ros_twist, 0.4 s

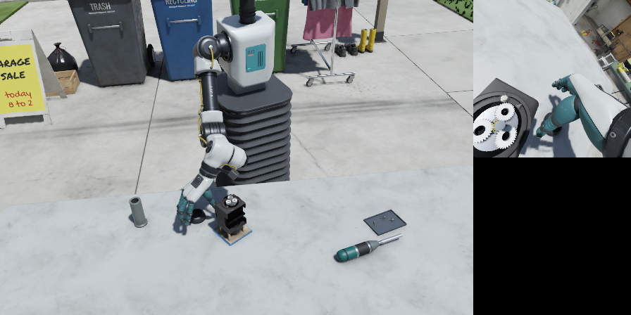R 544 -418 835, 0 0 -100, 26 -97 0, 96, tips 15 -12 123, 21 103 125, 4 105 125, -12 105 122, -27 101 104. Base. Camera 1513 -625 1750, -77 28 -58, 38 92 -6

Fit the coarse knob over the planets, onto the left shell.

twist: {linear: {x: -0.088, y: 0.004, z: 0.026}, angular: {x: 0.00, y: 0.00, z: 0.35}}
gripper: {position: 0.081}
thumb: {thumb_x: 0.000, thumb_y: 0.004, thumb_z: 0.001}
index: {index_x: 0.000, index_y: -0.015, index_z: 0.002}
middle: {middle_x: 0.000, middle_y: -0.020, middle_z: 0.000}
ring: {ring_x: 0.000, ring_y: -0.019, ring_z: 0.000}
little: {little_x: -0.001, little_y: -0.010, little_z: 0.006}
cmd_vel: {linear: {x: 0.000, y: 0.000}, angular: {z: 0.000}}
